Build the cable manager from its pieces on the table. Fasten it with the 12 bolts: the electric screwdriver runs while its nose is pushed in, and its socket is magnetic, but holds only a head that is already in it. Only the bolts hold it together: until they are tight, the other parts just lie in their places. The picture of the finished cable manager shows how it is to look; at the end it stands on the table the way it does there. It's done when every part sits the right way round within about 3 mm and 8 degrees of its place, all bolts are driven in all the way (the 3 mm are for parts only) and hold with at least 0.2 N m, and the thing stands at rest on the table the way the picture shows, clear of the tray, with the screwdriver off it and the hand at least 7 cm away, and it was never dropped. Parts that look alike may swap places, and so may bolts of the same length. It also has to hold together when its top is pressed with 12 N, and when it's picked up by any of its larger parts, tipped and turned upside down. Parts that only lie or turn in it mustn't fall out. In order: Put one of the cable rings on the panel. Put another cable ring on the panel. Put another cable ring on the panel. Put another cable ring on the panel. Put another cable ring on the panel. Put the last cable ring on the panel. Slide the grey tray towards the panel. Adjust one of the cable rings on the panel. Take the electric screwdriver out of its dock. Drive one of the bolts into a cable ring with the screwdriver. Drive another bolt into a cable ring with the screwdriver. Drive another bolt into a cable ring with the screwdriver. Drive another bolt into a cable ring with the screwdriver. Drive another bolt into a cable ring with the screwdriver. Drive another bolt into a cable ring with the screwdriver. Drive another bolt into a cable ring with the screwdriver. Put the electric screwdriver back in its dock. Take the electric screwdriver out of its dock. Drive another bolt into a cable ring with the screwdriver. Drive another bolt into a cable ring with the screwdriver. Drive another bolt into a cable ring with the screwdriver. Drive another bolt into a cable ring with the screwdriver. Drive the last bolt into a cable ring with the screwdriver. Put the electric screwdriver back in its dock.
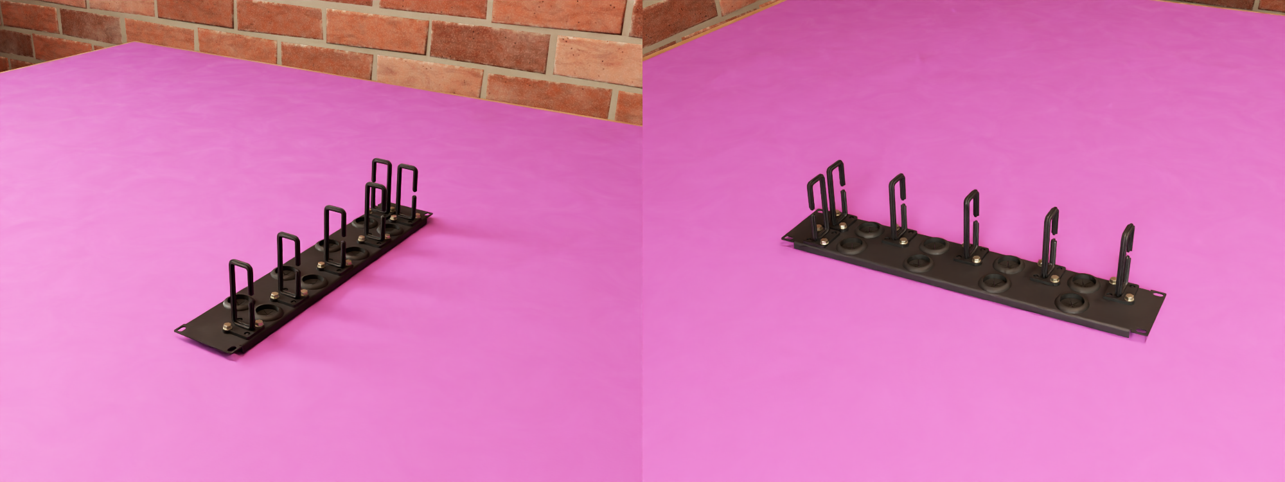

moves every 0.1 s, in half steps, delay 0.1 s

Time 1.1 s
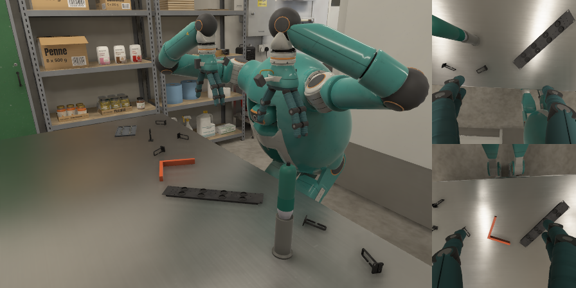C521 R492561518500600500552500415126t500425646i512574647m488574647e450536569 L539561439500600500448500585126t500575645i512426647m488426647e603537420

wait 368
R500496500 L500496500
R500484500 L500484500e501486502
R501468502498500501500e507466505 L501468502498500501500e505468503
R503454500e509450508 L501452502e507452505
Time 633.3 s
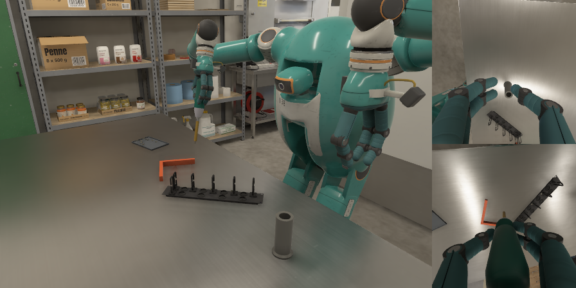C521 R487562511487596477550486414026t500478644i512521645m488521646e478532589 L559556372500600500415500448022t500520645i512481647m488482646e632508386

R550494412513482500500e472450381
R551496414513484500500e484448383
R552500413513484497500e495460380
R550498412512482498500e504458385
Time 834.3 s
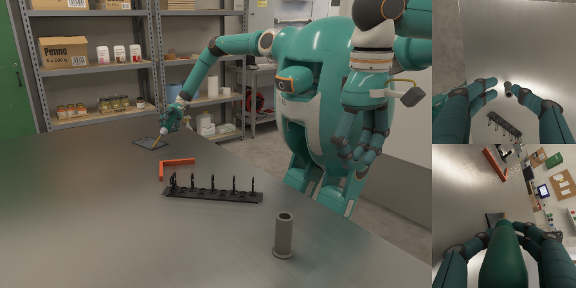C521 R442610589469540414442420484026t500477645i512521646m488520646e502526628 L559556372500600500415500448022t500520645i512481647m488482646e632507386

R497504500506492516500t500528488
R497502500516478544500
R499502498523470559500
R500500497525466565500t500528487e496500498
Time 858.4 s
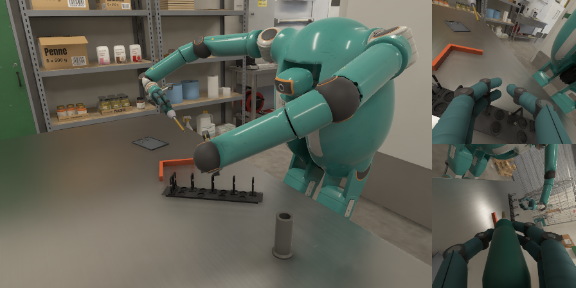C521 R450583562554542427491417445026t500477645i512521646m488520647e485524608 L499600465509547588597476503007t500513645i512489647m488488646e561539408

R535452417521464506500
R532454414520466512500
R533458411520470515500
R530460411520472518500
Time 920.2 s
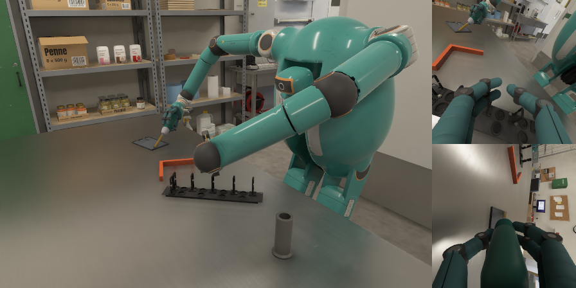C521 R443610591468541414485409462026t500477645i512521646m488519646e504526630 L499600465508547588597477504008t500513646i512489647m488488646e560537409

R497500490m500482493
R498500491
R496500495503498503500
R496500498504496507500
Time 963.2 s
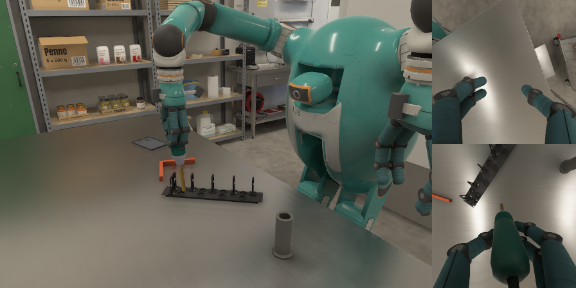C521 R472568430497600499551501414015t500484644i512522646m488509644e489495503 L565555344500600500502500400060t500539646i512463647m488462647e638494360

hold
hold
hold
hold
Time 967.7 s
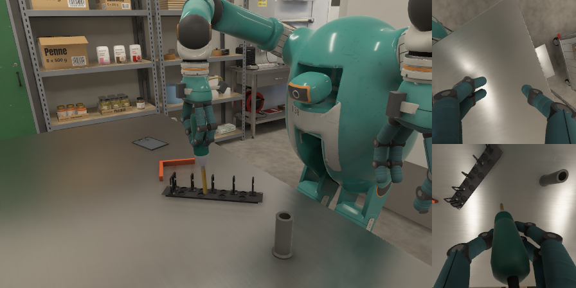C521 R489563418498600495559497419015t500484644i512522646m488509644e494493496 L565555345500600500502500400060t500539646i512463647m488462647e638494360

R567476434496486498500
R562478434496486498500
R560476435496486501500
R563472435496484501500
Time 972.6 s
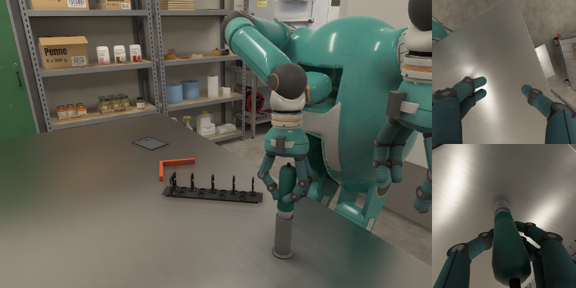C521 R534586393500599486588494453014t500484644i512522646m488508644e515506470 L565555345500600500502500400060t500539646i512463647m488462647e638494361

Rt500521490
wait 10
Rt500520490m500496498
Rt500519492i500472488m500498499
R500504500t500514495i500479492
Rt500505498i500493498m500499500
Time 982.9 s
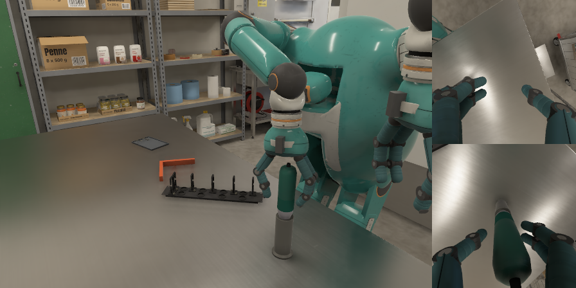C521 R534586394501599488588494453057t500462645i512536647m488536646e515506470 L565555345500600500502500400060t500539646i512463647m488462647e638494360

R505510503513500500500t500513497i500490498m500490498
R505512503513502500500t500516497i500487498m500488498
R504512505513502500500t500498501i500500501m500500501
R504510505511500501500
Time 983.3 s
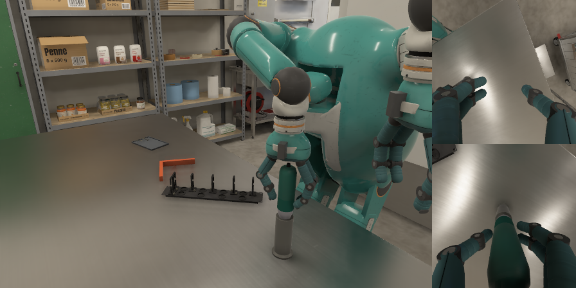C521 R535588395500600497588498452035t500475643i512527645m488527645e519509467 L565555345500600500502500400060t500539646i512463647m488462647e638494360

R504508502508500501500t500490503
R503506500t500496501
R498504501503500500500t500499500
R498504501
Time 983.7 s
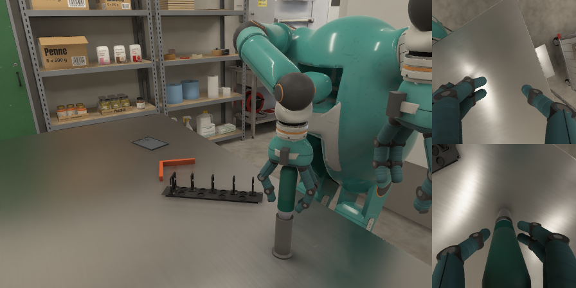C521 R536590395500600503587501451046t500467646i512531647m488530646e523512465 L565555345500600500502500400060t500539646i512463647m488462647e638494360

hold
Rt500503500i500497500m500498500
Rt500505500i500495500m500495500
Rt500505500i500495500
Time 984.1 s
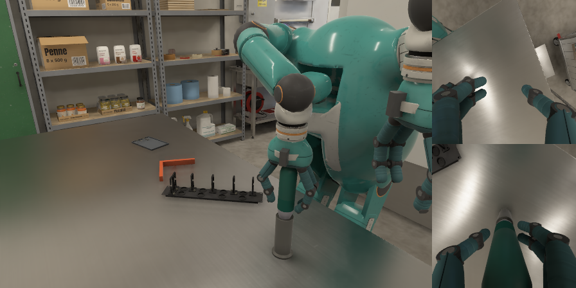C521 R536590395500600504587502452045t500468645i512531647m488530647e523512464 L565555345500600500502500400060t500539646i512463647m488462647e638494360

Rt500505500i500495500m500495500
Rt500505500i500495500m500495500
Rt500505500i500495500m500495500
Rt500505500i500495500m500495500
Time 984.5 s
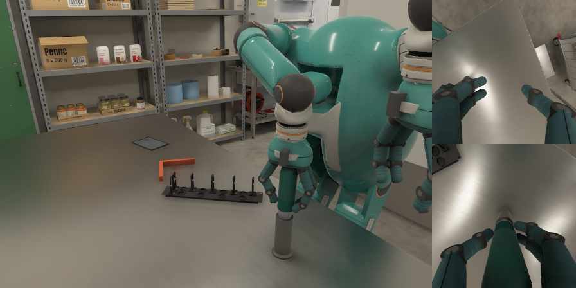C521 R536590395500600504587502452033t500474645i512524647m488525646e523512464 L565555345500600500502500400060t500539646i512463647m488462647e638494360

Rt500503499i500498499m500498499
Rt500513495i500490497m500490497
Rt500524490i500482494m500482494
Rt500528487i500478492m500478492
hold
Rt500528487i500478492m500478492
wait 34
R500498500
R500496500
R500490500
R500482500
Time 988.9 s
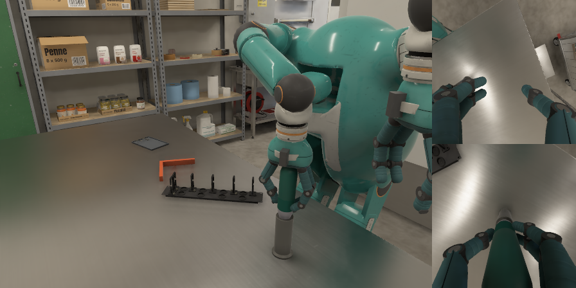C521 R536590396500600504587502452027t500478645i512521646m488522646e523512464 L565555345500600500502500400060t500539646i512463647m488462647e638494360

R499470498
R497460497
R497450497i500478491
R497440497
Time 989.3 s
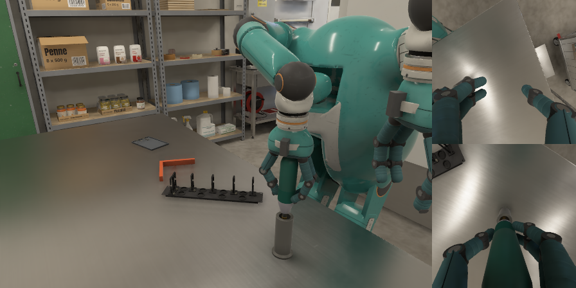C521 R536584395500600504587502452027t500478645i512521646m488522646e523509465 L565555345500600500502500400060t500539646i512463647m488462647e638494361

R499434498
R500432500
R500430500
R500426497
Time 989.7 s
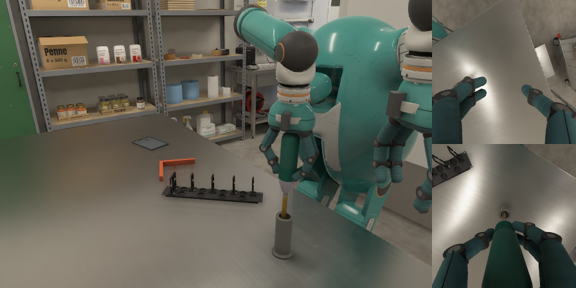C521 R535568395500600503587502451027t500478645i512521646m488522646e523500466 L565555345500600500502500400060t500539646i512463647m488462647e638494360

R502428499t500527488
R502432499
R501444502
R501460502
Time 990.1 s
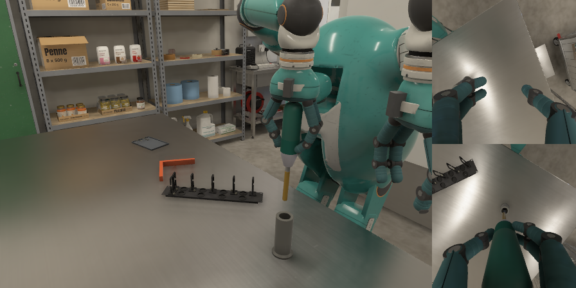C521 R536554395500600504587502452027t500478645i512521646m488522646e526494467 L565555345500600500502500400060t500539646i512463647m488462647e638494360

R498476501
hold
R500496500
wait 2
R502502499 L500504500e499512496
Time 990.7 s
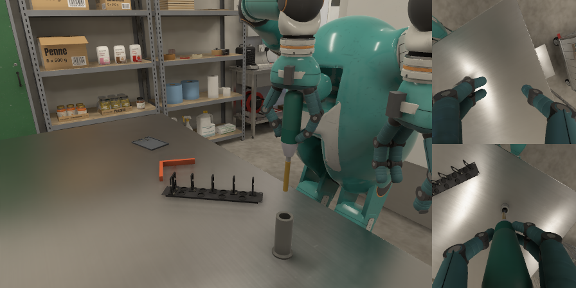C521 R536551395500600504587502452027t500478645i512521646m488522646e526492467 L565555345500600500502500400060t500539646i512463647m488462647e638494360

R500512497500500497500 L498516501502500499500e497542487
R499520498 L500524500e498566481
R500508500500500500500e490506500 L502510499500500500500e503562485
R503484500498500504500m500478491 L502488499497500503500e508534494
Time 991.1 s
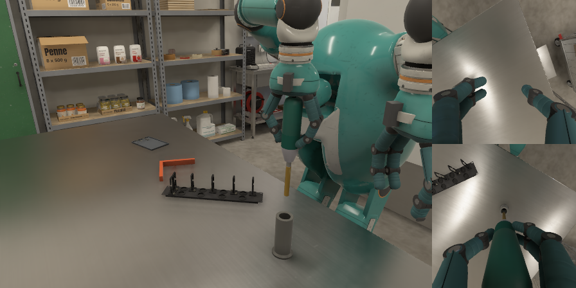C521 R536555394502600504587501452027t500478645i512521646m488522646e522496466 L564559345502600501502501400060t500539646i512463647m488462647e637502358

hold
hold
hold
hold
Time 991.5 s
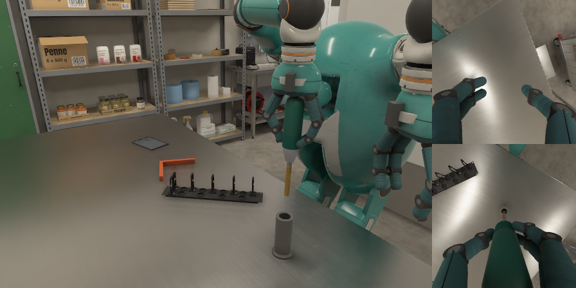C521 R536553394500600503587502452027t500478645i512521646m488522646e523494466 L565557345500600500502500400060t500539646i512463647m488462647e638506357

L501500502 B499499500
B497494500
B495487500
B492480500
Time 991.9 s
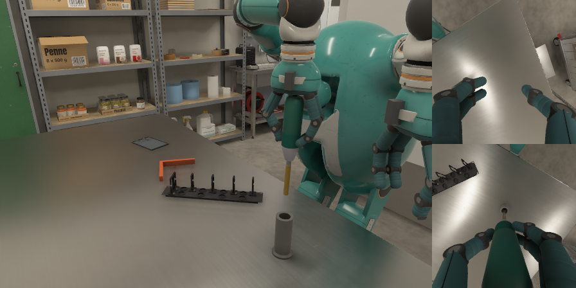C521 R536554396500600504587502452027t500478645i512521646m488522646e522495469 L565558346500600500502500400060t500539646i512463647m488462647e637506360

R497496505 B488474501
B486469501
B486467501
B486468500
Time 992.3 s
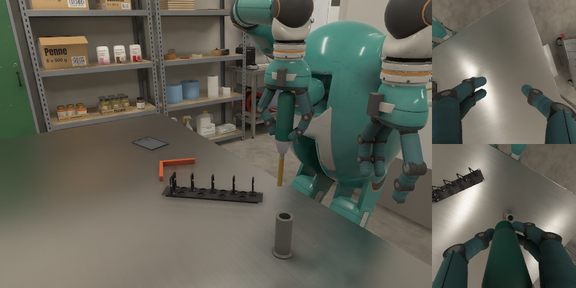C521 R534554406500600504588502452027t500478645i512521646m488522646e521495478 L563558357500600500502500400060t500539646i512463647m488462647e636506370

B487470500
B489474500
B491480501
B494487501
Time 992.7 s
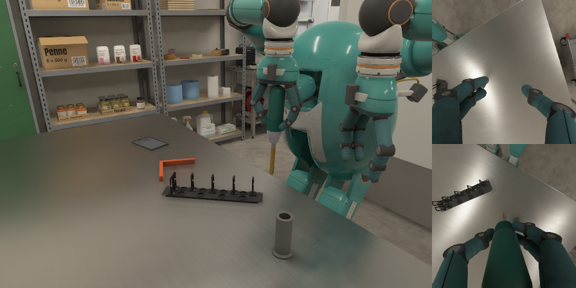C521 R532554421500600504588502452027t500478645i512521646m488522646e519495492 L561557372501600500502500400060t500539646i512463647m488462647e634506384

hold
hold
hold
hold
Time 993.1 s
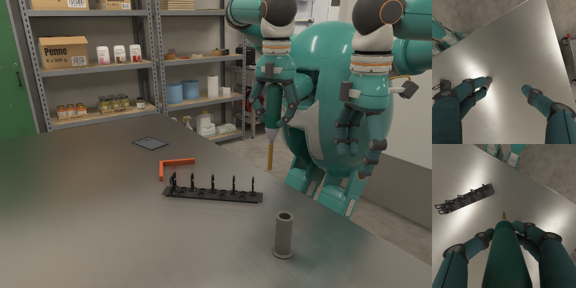C521 R532554424500600504588502452027t500478645i512521646m488522646e519495496 L561558375501600500502500400060t500539646i512463647m488462647e634506387

hold
hold
hold
hold
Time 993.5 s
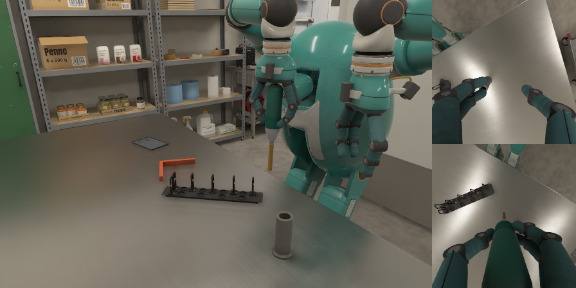C521 R532554424500600504588502452027t500478645i512521646m488522646e519495496 L561557375500600500502500400060t500539646i512463647m488462647e634506388

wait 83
Rt500527489
hold
hold
Rm500477491
Rt500527488
hold
hold
hold
hold
hold
hold
hold
hold
hold
R497498505500498500500
R490500513500492500500
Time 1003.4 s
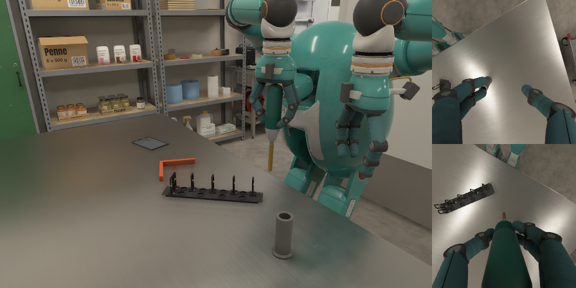C521 R532554424500600504588502452027t500478645i512521646m488522646e519495496 L561557375501600500502500400060t500539646i512463647m488462647e634506388

R479500531500484500500
R464500548499476498500
R453502562500468497500
R445502571500460497500
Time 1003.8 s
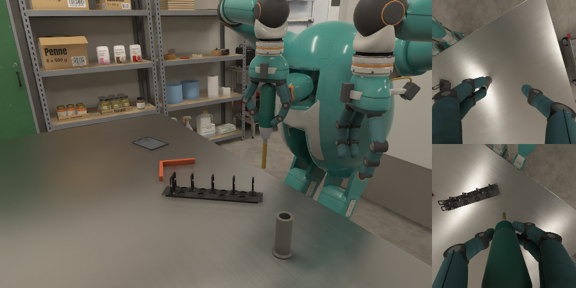C521 R526554432500600503594501465027t500478645i512521646m488522646e507492504 L561557375500600500502500400060t500539646i512463647m488462647e634506388

R441502577502456499500
R443502578500456500500
R444500580499456498500
R445496581500458497500
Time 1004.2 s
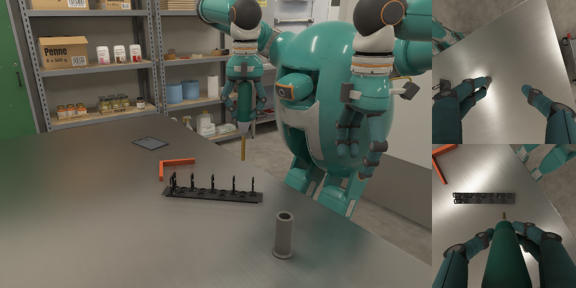C521 R514555448500600503600500496027t500478645i512521646m488522646e491491521 L561558375500600500502500400060t500539646i512463647m488462647e634506388

R445496581502456499500
R447498580502456499500
R447500580502458499500
R448500582502458499500
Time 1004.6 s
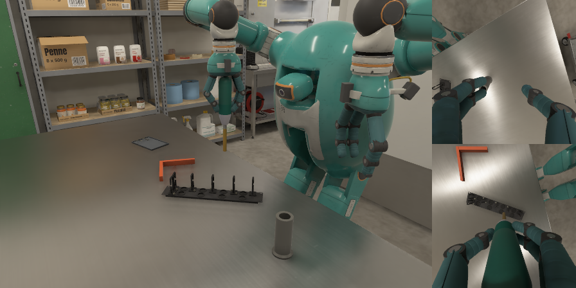C521 R504555464500600502597499525026t500478645i512521646m488522646e483492534 L561557375500600500502500400060t500539646i512463647m488462647e634506388

R449498583502458499500
R448498584502458499500
R451502582499460498500
R454506579499460498500e492508587
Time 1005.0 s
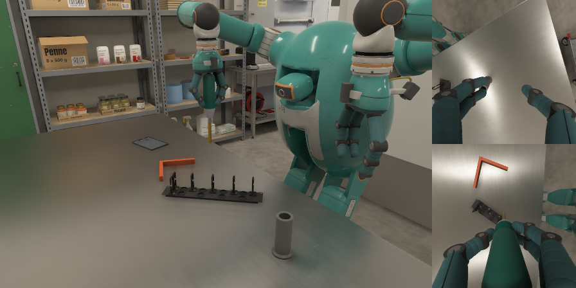C521 R492555482500600503584498554026t500478645i512521646m488522646e477494553 L561557375500600500502500400060t500539646i512463647m488462647e634506388

R454508582500460500500
R452510586502462499500
R449514586502464499500
R448514584500466500500
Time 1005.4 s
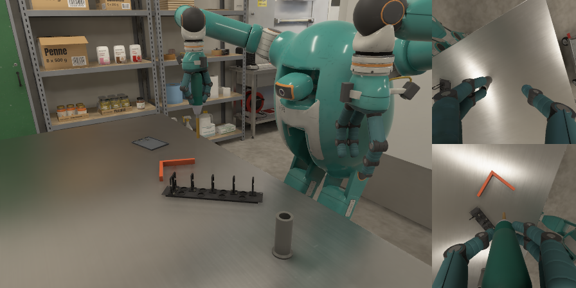C521 R481558502501600502563498578026t500478645i512521646m488522646e476498578 L561558375500600500502500400060t500539646i512463647m488462647e634506388

R447512583500466500500
R445512584500466500500
R443512585500468500500e526504572
R445510584502470499500
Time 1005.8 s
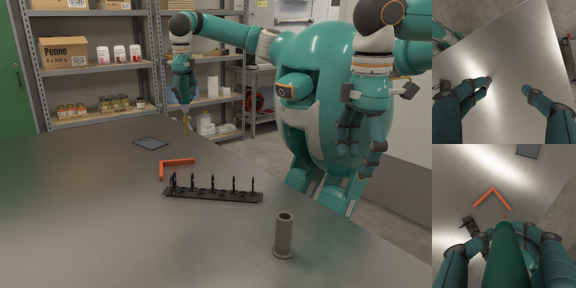C521 R469561520500600501541499591026t500478645i512521646m488521646e481500595 L561558375500600500502500400060t500539646i512463647m488462647e634506388

R448512579500470500500
R450518580500470500500
R448520582500472500500
R447518583500474500500
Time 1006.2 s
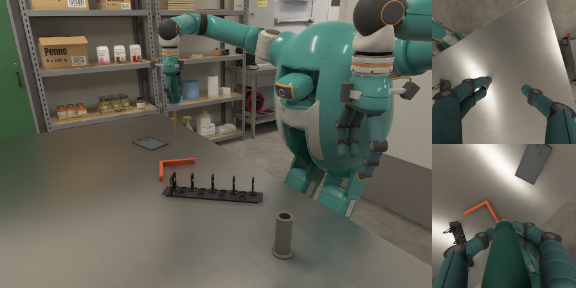C521 R459565535500600501523499597026t500478645i512521646m488521646e485502605 L561557375500600500502500400060t500539646i512463647m488462647e634506388

R447518580500474500500
R446520579500476500500
R441522580501476502500
R441524577501478502500
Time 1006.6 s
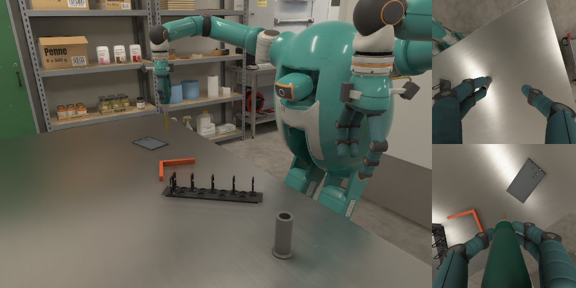C521 R447569553501600501505499600026t500478645i512521646m488521646e490503613 L561557375500600500502500400060t500539646i512463647m488462647e634506388

R441526577500478500500
R443528575500480500500e503504503
R445528574500480500500
R445526569501482502500
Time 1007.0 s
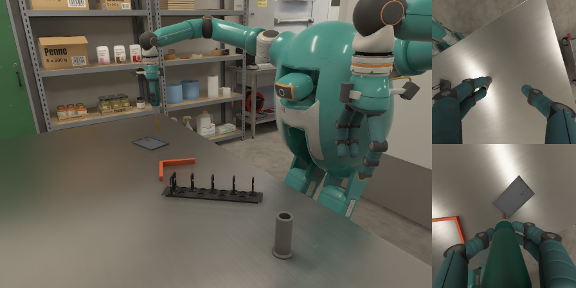C521 R434576569501600501489499599026t500478645i512521646m488521646e492505615 L561557375501600500502500400060t500539646i512463647m488462647e634506388

R457532561500484500500
R468524550498486501500
R484522537501490502500
R499524521
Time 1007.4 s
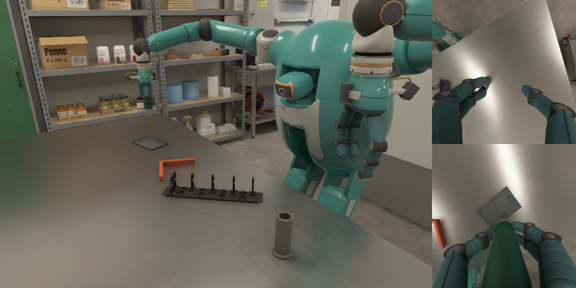C521 R424582583501600500477500597026t500478645i512521646m488521646e490508615 L561558375501600500502500400060t500539646i512463647m488462647e634506388

R507522512
R508514506
R507506502
hold
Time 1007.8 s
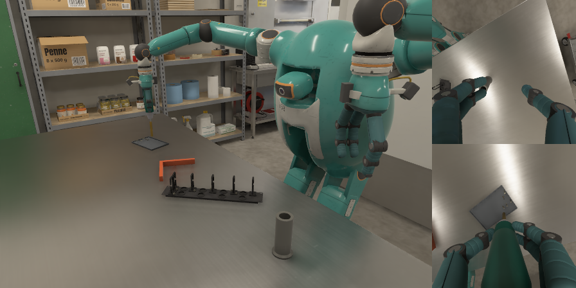C521 R425587586500600501475499597026t500478645i512521646m488521646e491509615 L561557375501600500502500400060t500539646i512463647m488462647e634506388

hold
hold
hold
hold
hold
hold
hold
R500498500
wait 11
R496500498
R490504498
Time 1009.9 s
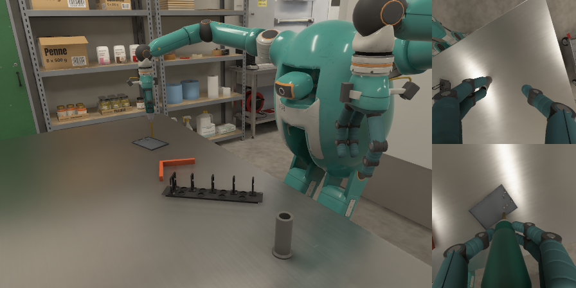C521 R425587586500600501475499597026t500478645i512521646m488521646e491509616 L561557375501600500502500400060t500539646i512463647m488462647e634506388

R483506498
R480508498
R486508499
R493508498498500501500
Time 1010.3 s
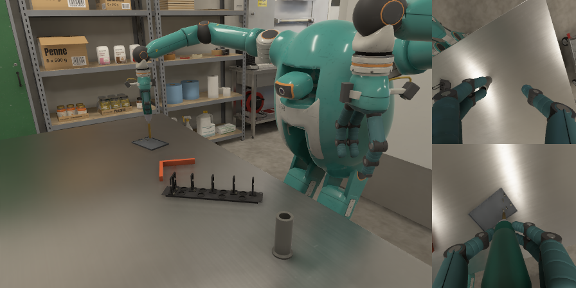C521 R422589586500600501475499597026t500478645i512521646m488521646e489511613 L561557375501600500502500400060t500539646i512463647m488462647e634506388

R497506500
R500508500
R498502501500498500500
R500500500500492500500
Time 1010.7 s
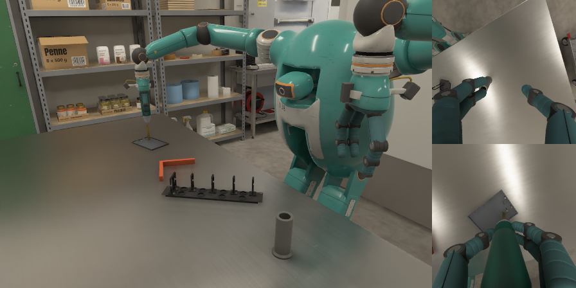C521 R421590586500600501475499597026t500478645i512521646m488521646e488512613 L561557375500600500502500400060t500539646i512463647m488462647e634506388

R500502500500476500500
R500502500500456500500
R500500500500436500500
R502500499500428500500
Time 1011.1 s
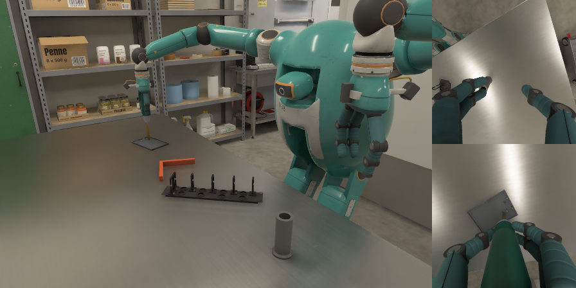C521 R421590586500600501458499591026t500478645i512521646m488521646e488512613 L561558375501600500502500400060t500539646i512463647m488462647e634506388

R505500491500438500500
R509500482500456500500
R511500473500476500500
R515500467
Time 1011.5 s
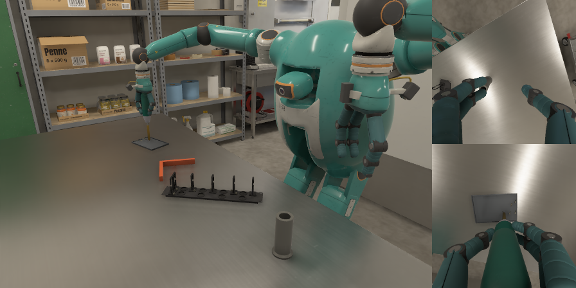C521 R422590584499600501423499564026t500478645i512521646m488521646e488512613 L561558375501600500502500400060t500539646i512463647m488462647e634506388

R515500462
R515500462
R515500462
R516500463
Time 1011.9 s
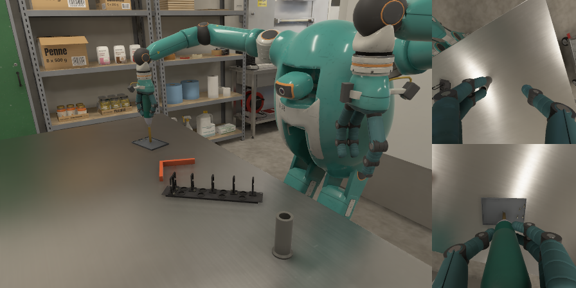C521 R425590577499600501421499561026t500478645i512521646m488521646e488512612 L561557375501600500502500400060t500539646i512463647m488462647e634506388

R516500463
R516500463
R516500463
R515500467
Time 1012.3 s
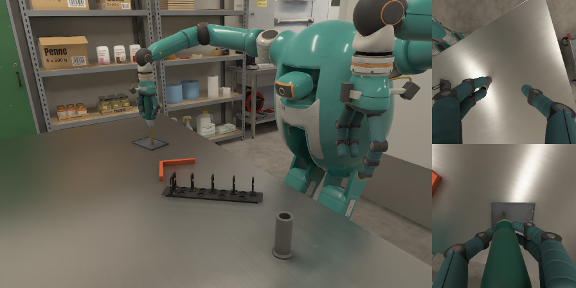C521 R429590569499600501421499561026t500478645i512521646m488521646e487512611 L561557375501600500502500400060t500539646i512463647m488462647e634506388

R511500475
R507500484
hold
R500500497
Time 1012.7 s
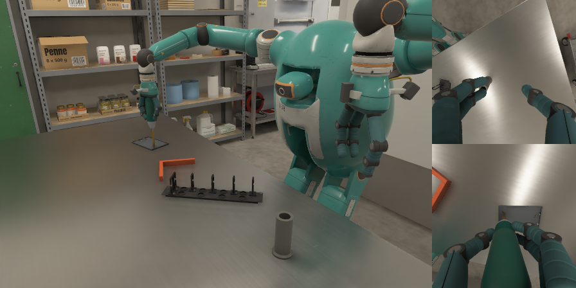C521 R431590563499600501421499561026t500478645i512521646m488521646e486512610 L561557375501600500502500400060t500539646i512463647m488462647e634506388

hold
hold
Re501554514
hold
